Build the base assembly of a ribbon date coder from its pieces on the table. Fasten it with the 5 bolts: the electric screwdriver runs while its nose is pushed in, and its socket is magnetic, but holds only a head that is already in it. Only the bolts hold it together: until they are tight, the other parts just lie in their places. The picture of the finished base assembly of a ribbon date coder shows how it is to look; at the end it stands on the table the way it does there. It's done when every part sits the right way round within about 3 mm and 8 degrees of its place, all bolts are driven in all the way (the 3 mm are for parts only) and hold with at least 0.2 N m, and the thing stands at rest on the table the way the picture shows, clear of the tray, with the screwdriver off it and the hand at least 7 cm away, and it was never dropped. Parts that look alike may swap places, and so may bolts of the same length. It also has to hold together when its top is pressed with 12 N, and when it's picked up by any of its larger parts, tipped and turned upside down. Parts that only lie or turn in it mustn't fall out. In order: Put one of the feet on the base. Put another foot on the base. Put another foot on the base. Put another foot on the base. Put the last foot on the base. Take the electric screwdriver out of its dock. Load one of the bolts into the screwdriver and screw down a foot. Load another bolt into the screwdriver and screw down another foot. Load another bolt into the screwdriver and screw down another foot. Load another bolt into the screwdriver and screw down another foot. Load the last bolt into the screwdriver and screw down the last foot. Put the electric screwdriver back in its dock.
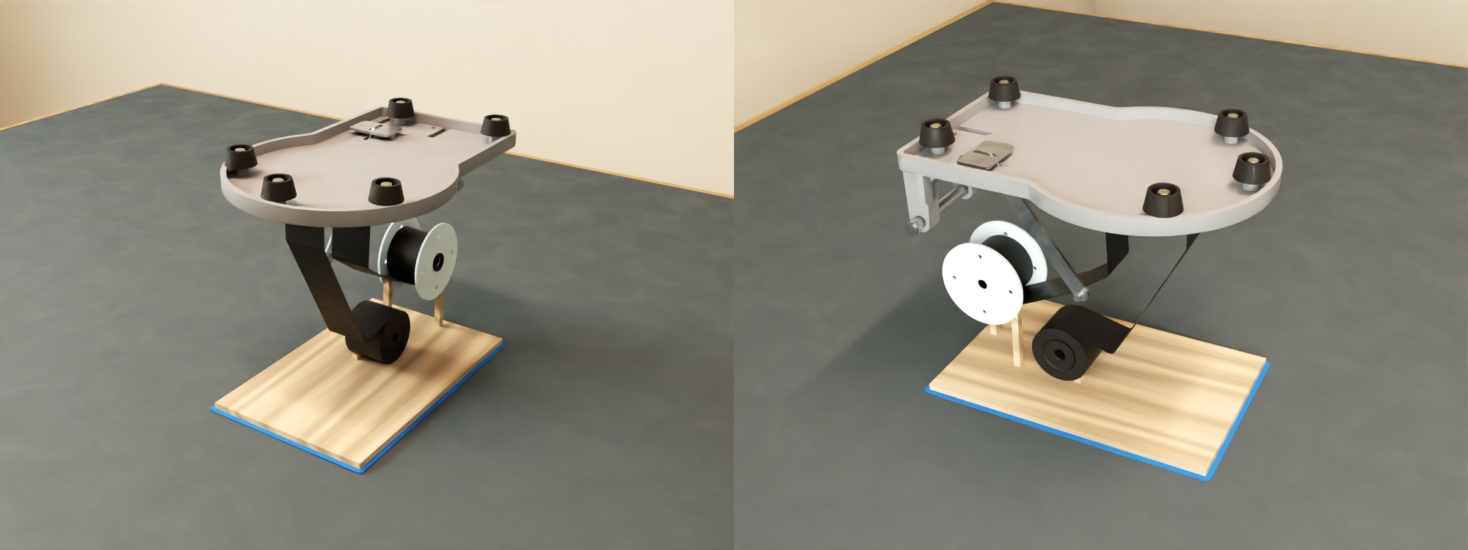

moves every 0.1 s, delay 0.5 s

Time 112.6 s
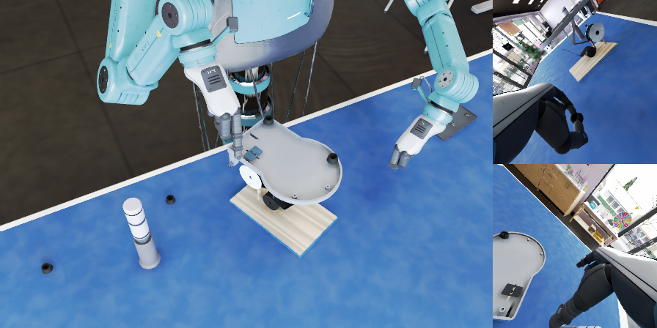C551 R488665400500600500543500410072t515488623i515605624m506544574e434672442 L590726429500600500570500571009t518470607i518438608m506455562e607665515

L469470467
L468471469
L467472471
L464472473
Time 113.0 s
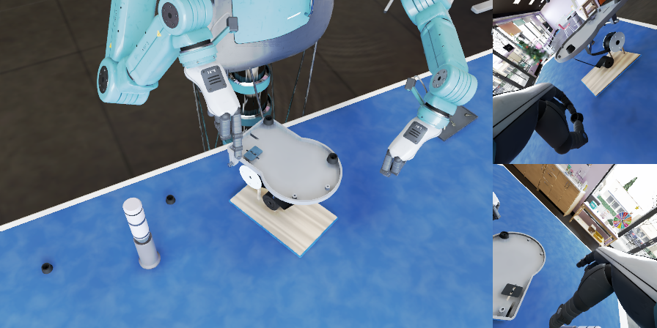C551 R488665400500600500543500410072t515488623i515605624m506544574e434672442 L579713414500600500570500571009t518470607i518438608m506455562e603662502

L460474473
L457478476
L459489486
L465499498
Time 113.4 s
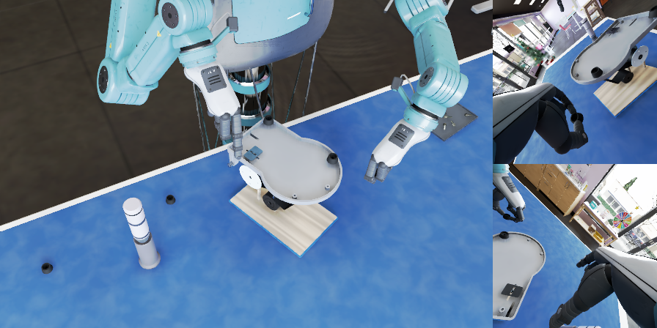C551 R488665400500600500543500410072t515488623i515605624m506544574e434672442 L565700400500600501570500571009t518470607i518438608m506455562e596656487

L477506506
L487509509
L495507506
hold
